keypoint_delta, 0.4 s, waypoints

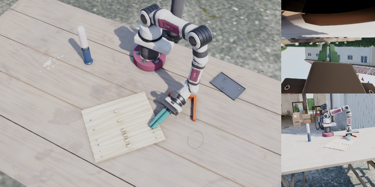R 55 1063 543, -70 33 -63, 63 -12 -77, 6. Camera 1091, 0 83 56, 100 0 0

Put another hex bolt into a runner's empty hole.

R499501501505501494499502503
